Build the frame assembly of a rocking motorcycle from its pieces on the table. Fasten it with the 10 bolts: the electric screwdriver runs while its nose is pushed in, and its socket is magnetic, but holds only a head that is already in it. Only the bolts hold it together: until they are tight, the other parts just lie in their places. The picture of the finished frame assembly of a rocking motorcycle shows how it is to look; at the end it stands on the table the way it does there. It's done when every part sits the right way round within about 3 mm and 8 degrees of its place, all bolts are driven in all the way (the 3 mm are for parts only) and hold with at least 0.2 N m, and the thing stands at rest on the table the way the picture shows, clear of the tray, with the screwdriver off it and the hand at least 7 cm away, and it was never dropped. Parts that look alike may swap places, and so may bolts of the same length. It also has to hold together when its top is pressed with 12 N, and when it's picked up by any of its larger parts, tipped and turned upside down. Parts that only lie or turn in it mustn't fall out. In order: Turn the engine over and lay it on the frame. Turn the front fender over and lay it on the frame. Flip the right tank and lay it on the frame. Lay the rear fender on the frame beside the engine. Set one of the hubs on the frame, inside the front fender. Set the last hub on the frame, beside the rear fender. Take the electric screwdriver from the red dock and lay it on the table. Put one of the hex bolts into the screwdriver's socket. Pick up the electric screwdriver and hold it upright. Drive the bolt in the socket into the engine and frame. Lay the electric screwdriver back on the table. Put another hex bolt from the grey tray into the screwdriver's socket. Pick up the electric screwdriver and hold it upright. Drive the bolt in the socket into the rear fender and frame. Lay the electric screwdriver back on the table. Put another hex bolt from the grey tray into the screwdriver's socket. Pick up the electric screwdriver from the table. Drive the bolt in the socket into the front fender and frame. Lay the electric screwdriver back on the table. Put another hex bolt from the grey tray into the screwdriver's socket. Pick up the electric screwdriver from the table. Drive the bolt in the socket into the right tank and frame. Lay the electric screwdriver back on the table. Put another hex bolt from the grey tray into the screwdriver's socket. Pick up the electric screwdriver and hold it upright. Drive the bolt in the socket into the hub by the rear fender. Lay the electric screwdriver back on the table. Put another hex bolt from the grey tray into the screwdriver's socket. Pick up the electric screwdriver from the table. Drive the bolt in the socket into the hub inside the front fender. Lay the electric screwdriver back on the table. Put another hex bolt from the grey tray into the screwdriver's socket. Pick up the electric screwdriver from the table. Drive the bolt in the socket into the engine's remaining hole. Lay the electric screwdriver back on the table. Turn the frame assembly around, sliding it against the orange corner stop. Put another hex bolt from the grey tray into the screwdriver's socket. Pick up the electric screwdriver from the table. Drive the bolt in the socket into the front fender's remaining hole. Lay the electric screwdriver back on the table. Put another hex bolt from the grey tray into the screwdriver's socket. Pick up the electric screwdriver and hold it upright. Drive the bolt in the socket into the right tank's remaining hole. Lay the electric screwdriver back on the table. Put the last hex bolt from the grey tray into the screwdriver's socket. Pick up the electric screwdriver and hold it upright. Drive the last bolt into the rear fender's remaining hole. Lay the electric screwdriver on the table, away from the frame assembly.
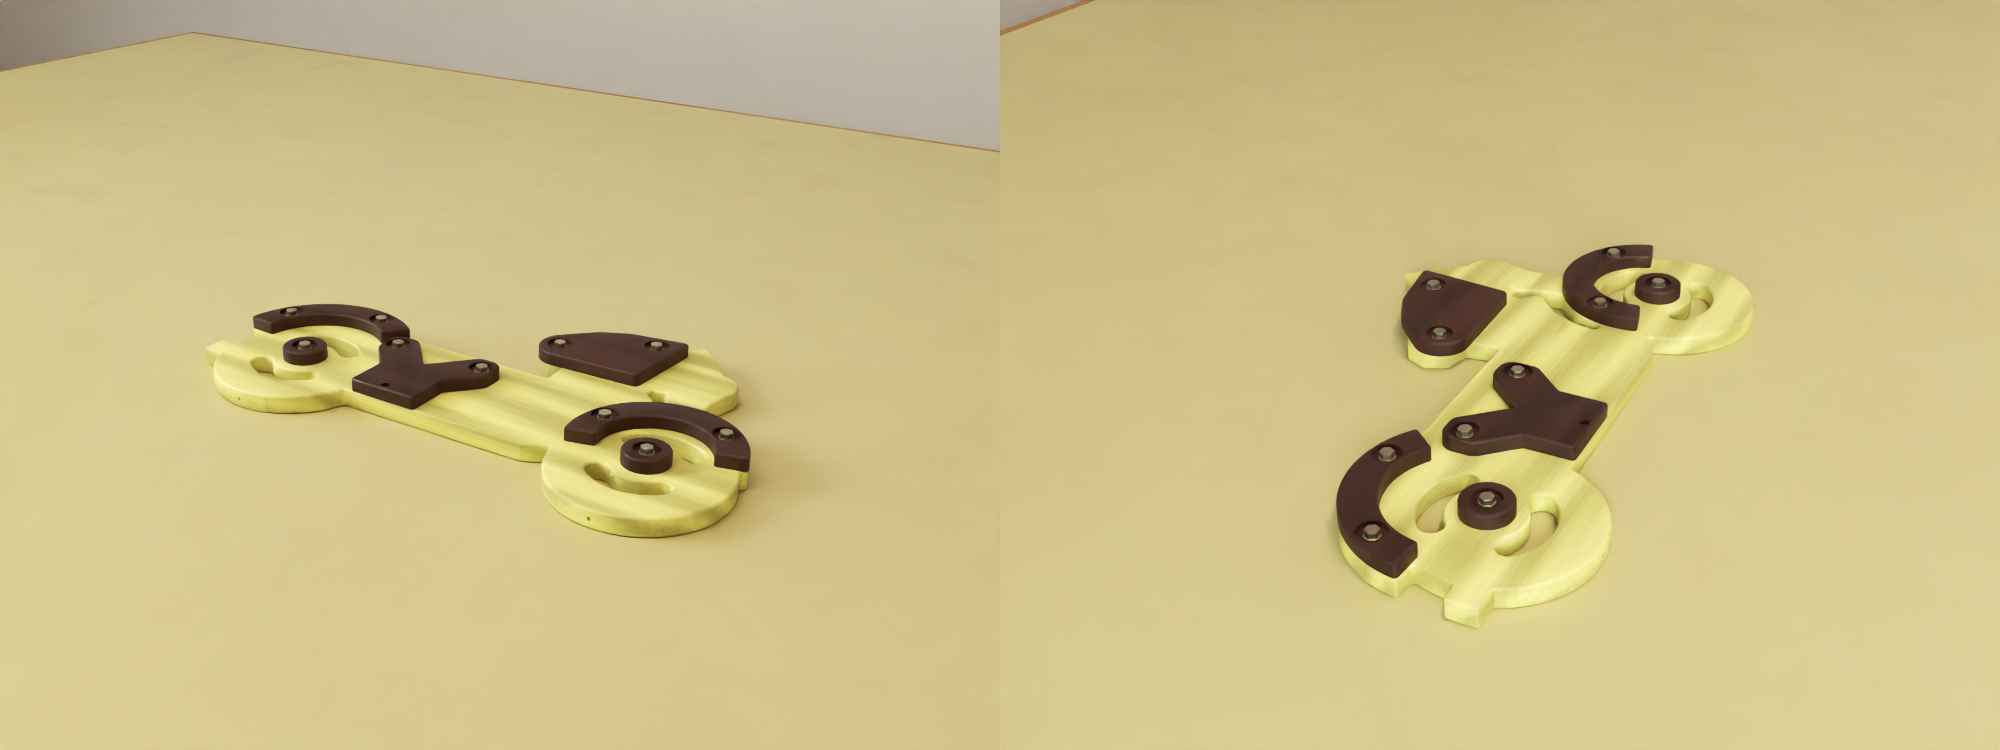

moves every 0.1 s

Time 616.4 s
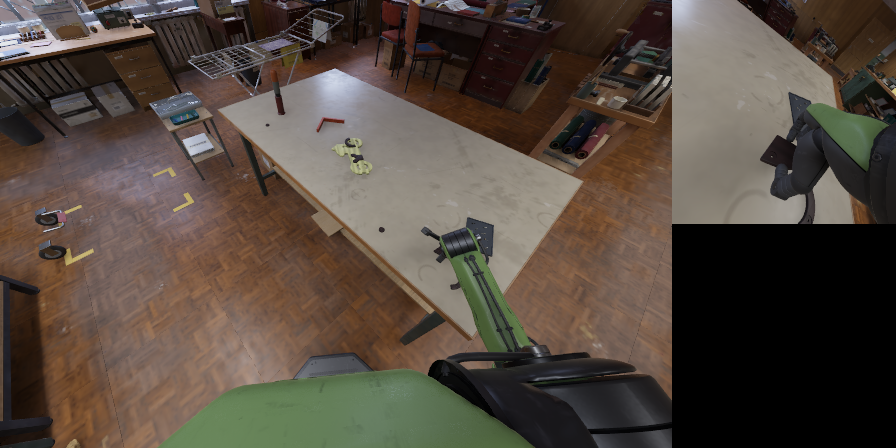C554 R592661343498600503575500566024t515520607i517573608m506545563r490544556e589621250 E495554

R478498517500493502500 B500500549
R474498520499492503500 B500500558
R479498515499494502500 B500500556
R491499505 B500500544
R507500494501502499500 B500500526
